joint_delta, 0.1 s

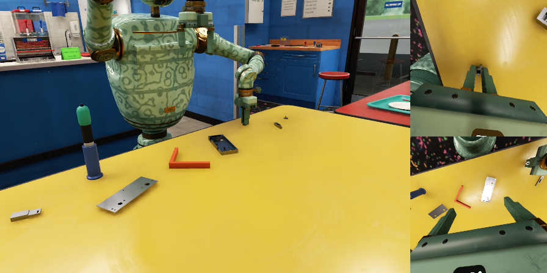R joints 135 19 -94 102 -93 110 -134, 410 -35 350, 0 0 -100, 0 100 0, 110. L joints 58 62 -71 127 95 -104 -8, 373 261 19, 0 0 -100, 97 -23 0, 15. Torso joints 255. Base. Camera 1205 -682 411, -72 61 -35, 65 76 -3

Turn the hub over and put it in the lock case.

L502500500501504498501492
